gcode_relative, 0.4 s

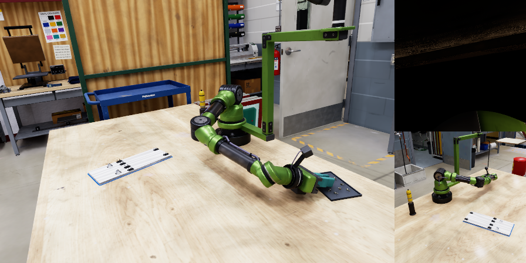R -18 510 25, -94 11 -33, -12 -99 0, 12. Camera 621 1013 473, -38 -86 -33, -90 43 -8

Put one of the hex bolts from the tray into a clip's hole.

G91 G1 X-0.2 Y0.3 Z-2.5
